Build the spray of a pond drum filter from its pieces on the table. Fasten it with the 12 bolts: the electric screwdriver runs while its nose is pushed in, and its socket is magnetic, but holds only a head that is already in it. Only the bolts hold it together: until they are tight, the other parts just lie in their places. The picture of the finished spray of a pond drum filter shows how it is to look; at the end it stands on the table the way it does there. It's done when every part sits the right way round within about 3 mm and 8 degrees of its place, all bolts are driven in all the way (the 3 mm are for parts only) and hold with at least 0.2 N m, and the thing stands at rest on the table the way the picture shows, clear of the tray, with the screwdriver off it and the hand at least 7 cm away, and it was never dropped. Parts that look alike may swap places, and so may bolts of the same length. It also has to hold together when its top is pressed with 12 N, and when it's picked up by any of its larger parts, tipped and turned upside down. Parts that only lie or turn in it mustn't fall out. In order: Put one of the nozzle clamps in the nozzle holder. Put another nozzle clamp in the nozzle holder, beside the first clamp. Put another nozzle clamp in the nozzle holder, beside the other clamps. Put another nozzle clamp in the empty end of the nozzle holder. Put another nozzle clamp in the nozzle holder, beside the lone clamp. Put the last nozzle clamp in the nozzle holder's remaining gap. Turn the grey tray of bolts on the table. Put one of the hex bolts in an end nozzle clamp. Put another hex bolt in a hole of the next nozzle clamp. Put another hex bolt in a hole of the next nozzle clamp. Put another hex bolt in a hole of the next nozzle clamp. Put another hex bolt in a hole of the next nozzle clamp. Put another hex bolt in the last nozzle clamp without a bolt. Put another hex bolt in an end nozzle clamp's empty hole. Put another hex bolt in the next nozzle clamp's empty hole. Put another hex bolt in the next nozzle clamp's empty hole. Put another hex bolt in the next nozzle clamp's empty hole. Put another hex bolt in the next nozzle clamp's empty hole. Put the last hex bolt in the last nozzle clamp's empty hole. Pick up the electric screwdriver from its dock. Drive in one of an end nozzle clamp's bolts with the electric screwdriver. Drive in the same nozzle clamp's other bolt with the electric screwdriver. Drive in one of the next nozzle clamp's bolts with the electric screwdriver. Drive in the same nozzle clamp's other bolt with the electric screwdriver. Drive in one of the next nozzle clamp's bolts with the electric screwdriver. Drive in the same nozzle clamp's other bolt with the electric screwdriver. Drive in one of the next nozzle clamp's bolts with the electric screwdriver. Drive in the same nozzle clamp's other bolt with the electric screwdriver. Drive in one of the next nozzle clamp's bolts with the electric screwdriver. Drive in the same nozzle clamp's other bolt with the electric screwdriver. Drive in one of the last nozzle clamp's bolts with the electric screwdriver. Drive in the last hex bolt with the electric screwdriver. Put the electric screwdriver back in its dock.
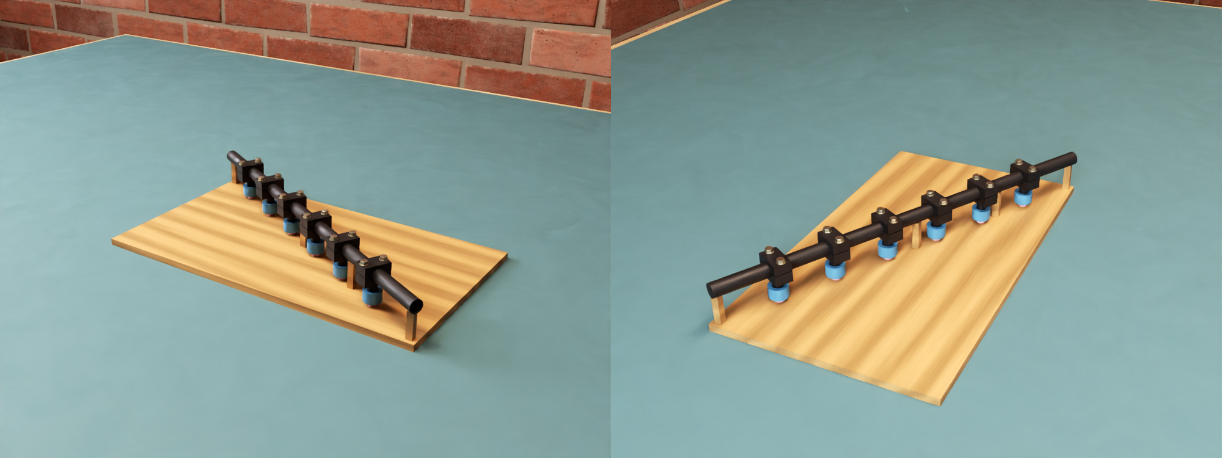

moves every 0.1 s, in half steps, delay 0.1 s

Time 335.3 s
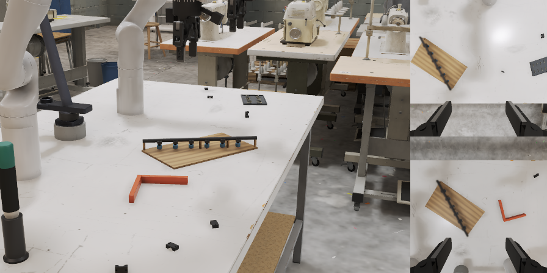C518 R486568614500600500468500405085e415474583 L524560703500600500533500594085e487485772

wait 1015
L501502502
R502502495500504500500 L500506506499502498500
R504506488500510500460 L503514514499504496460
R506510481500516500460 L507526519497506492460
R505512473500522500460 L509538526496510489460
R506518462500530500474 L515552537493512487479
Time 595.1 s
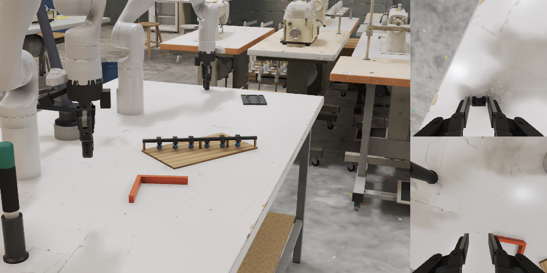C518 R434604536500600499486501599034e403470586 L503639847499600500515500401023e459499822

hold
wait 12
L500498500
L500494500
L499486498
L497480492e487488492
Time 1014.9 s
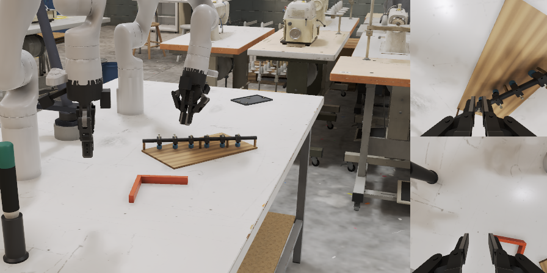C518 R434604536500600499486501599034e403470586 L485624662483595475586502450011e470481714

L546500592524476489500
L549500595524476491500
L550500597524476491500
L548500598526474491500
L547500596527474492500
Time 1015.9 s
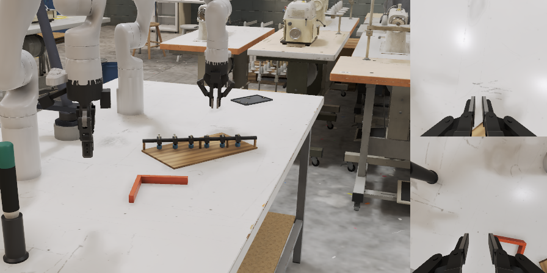C518 R434604536500600499486501599034e403470586 L509623711499599514600502494011e464481709

L546506592528474501500
L541506591526476501500
L540508594527476503500
L544510595527476503500
L544510595525476506500
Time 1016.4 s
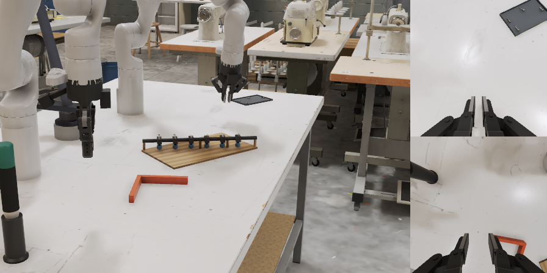C518 R434604536500600499486501599034e403470586 L520624734493593535599502517011e475490701

L544508593525476506500
L541510590524476508500
L540512588524476508500
L541514591524474508500
L544514595522474509500
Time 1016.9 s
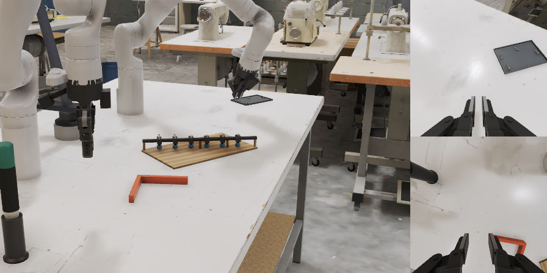C518 R434604536500600499486501599034e403470586 L531626758477583551592501538011e494508696

L543514595521476512500
L541516591522476513500
L541518585522478513500
L545516584519478512500
L542516576517480511500
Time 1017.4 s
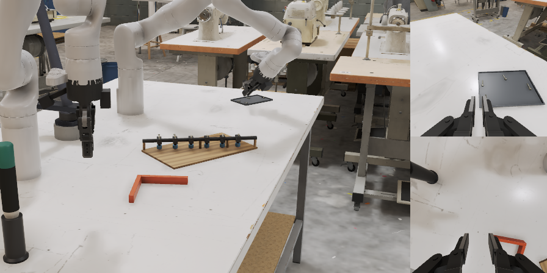C518 R434604536500600499486501599034e403470586 L542630781457568559581501558011e517533705

L534518573515480512500
L526520561512484510500
L516518550510488509500
L507516531505494507500
L500510519503496503500
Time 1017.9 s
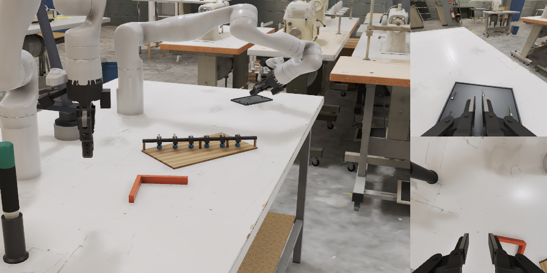C518 R434604536500600499486501599034e403470586 L550634798442556559571500570011e532556724

L498506507
hold
L500500500
hold
hold
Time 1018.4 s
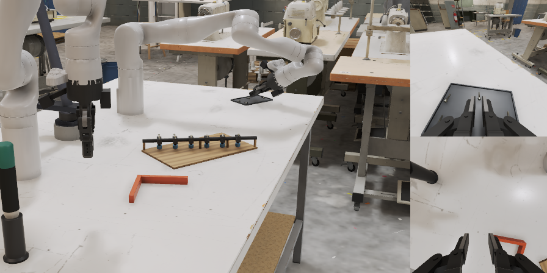C518 R434604536500600499486501599034e403470586 L550635801440554559570500572011e533560726

hold
hold
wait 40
L497502503
L492504507500496500500
L488506513500494500500
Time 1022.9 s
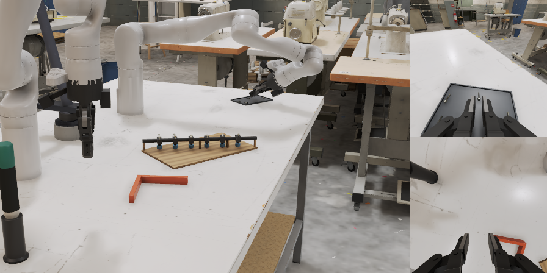C518 R434604536500600499486501599034e403470586 L550636801440554558570500572011e533559726

L487508517500494500500
L486510515500494500500
L489510510
L494510502
L499508498
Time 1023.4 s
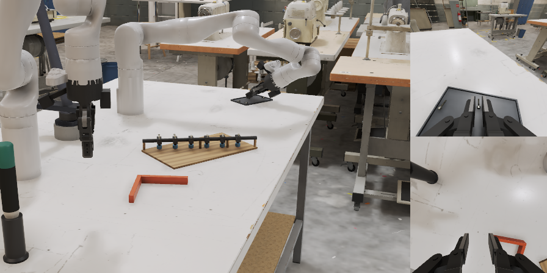C518 R434604536500600499486501599034e403470586 L547638804437554556566500575011e534560729

L502506499
hold
hold
L500504500499500498497
L500504500499500498494
L500504500500500500494
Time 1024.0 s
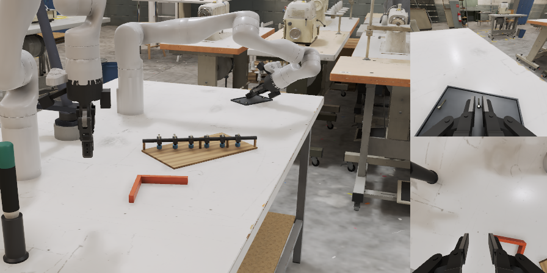C518 R434604536500600499486501599034e403470586 L547638804437554556566500575012e534561729

hold
hold
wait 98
L500502500
L499498498
L498492494497500499500
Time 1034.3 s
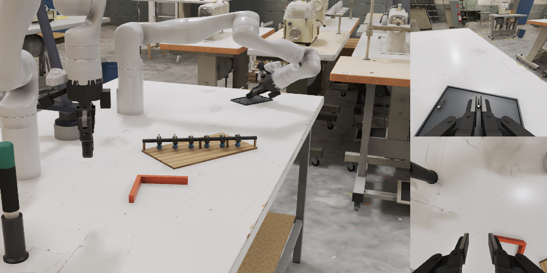C518 R434604536500600499486501599034e403470586 L547638804437554556566500575006e534561730

L495482485497502497500
L492474471494506494500
L486474454490510491500
L478474440489514487500
L474476420486516486500
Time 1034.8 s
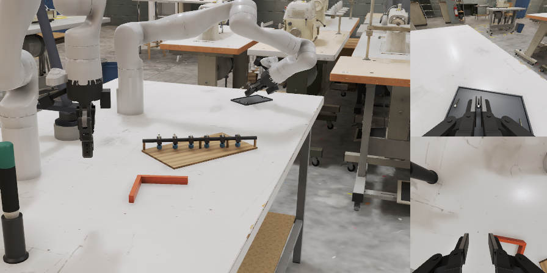C518 R434604536500600499486501599034e403470586 L544633797442560555570501572006e531551722

L470476409482518485500e433390431
L467480408482518485500
L465482408481518483500
L462486405480520486500
L464484407478520487500
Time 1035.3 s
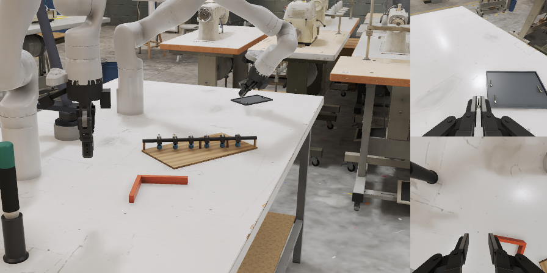C518 R434604536500600499486501599034e403470586 L536629774461575553580501559006e513525705

L467486401478518487500
L468484403478518487500
L466486406477518489500
L465486408478520491500
L464486405478520491500
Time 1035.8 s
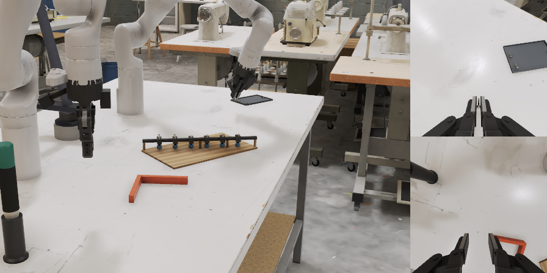C518 R434604536500600499486501599034e403470586 L527625750478588542590501544006e492503699

L461488402476518492500
L459492404476518492500
L462492405476518494500
L463492407476520494500
L466492410475518494500
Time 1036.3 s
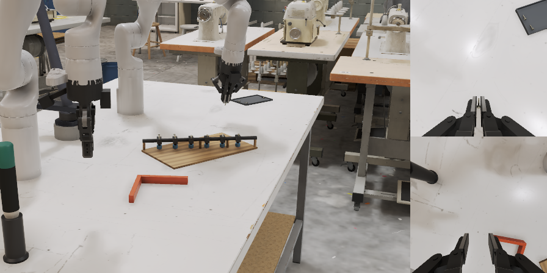C518 R434604536500600499486501599034e403470586 L517623725491596525596502528006e473489702

L466494410475518496500
L467494408475518496500
L466494404473520497500
L465496402473520497500
L464496405474520499500
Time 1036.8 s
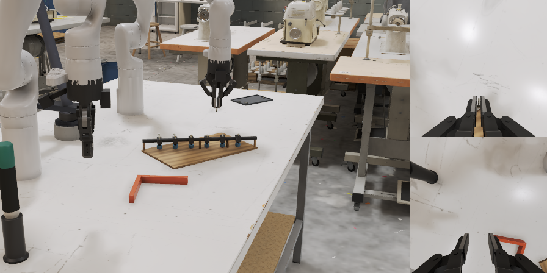C518 R434604536500600499486501599034e403470586 L508622701497600504599502510006e463481709

L463498407475520501500
L465496408475518501500
L465496408473518503500
L467494408473518503500
L470496409473518503500e528502518
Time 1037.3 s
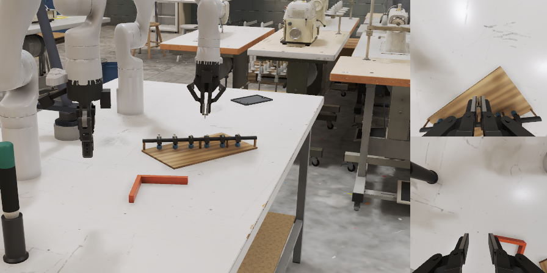C518 R434604536500600499486501599034e403470586 L499621676495598483600503492006e461479713

L468500410473520503500
L471504419476518504500
L474510428480514505500
L482514445484510504500
L487516462489508504500
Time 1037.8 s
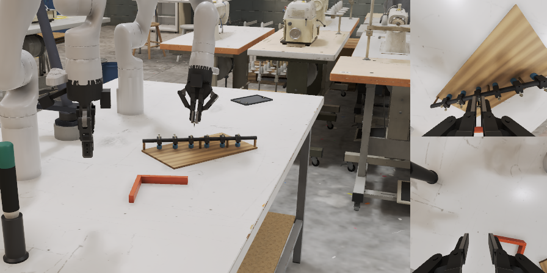C518 R434604536500600499486501599034e403470586 L491622655489593466597503476006e469481714

L493516481492504503500
L498516494
L500512500
hold
hold
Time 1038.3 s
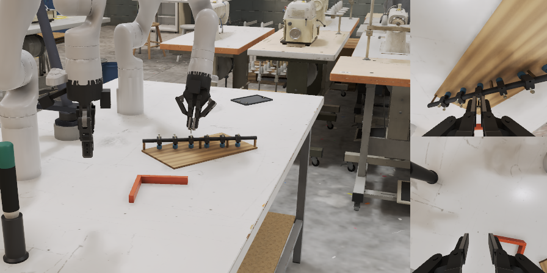C518 R434604536500600499486501599034e403470586 L489625652487592462596503473006e475484713

hold
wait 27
L501502502
L501504502498500501500
L499508503
L498510501497500499500
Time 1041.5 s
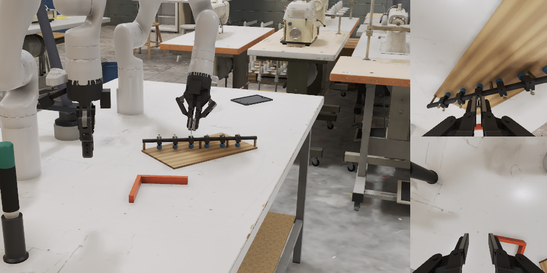C518 R434604536500600499486501599034e403470586 L489626652486591461596503473006e476484713

L498508501
L500506500
hold
L500504500
hold
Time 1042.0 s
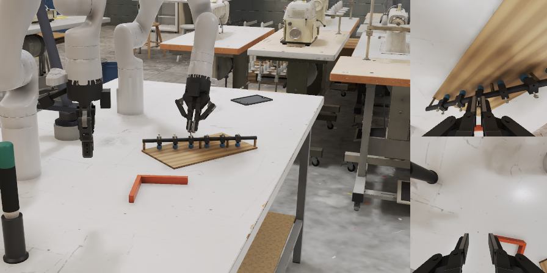C518 R434604536500600499486501599034e403470586 L489627652487591460596502473006e478485714

hold
hold
hold
L499504498
hold
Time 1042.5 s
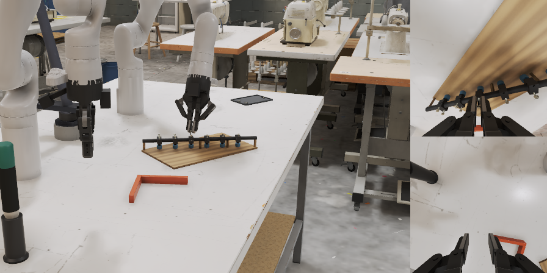C518 R434604536500600499486501599034e403470586 L489628652487591460596502473006e478485714

hold
hold
hold
hold
hold
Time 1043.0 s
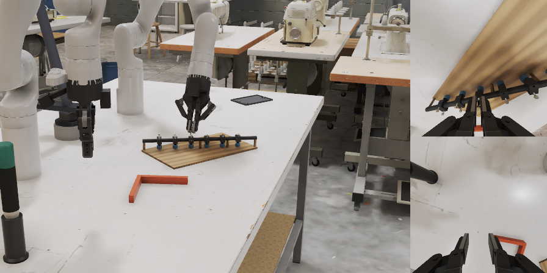C518 R434604536500600499486501599034e403470586 L489628652487591460596502473006e478485714

hold
hold
hold
hold
hold
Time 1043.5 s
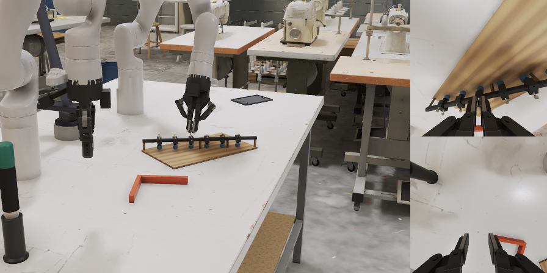C518 R434604536500600499486501599034e403470586 L489628652487591460596502474006e478485714

hold
hold
hold
hold
hold
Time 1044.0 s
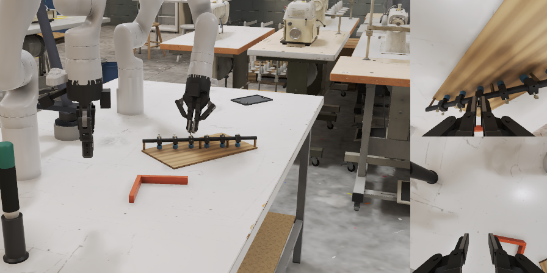C518 R434604536500600499486501599034e403470586 L489628652487591460596502474006e478485714

hold
hold
hold
hold
hold
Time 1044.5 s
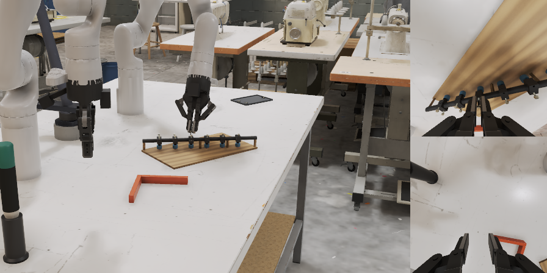C518 R434604536500600499486501599034e403470586 L489628652487591460596502473006e478485714

hold
hold
hold
hold
hold
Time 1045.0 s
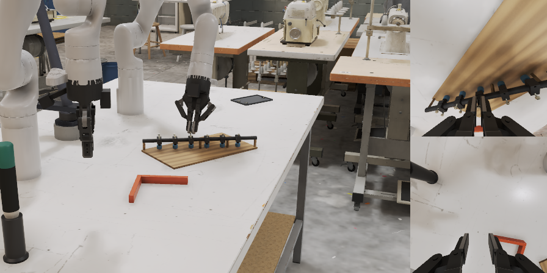C518 R434604536500600499486501599034e403470586 L489628652487591461596502473006e478486714

hold
hold
hold
hold
hold
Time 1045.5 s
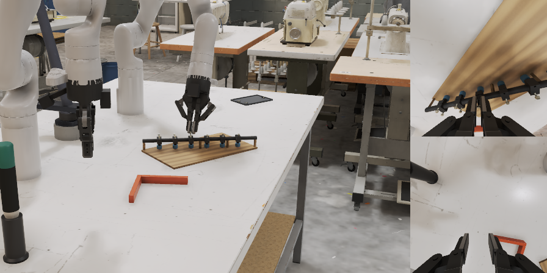C518 R434604536500600499486501599034e403470586 L489628652487591461596502473006e478486714

hold
hold
hold
hold
hold
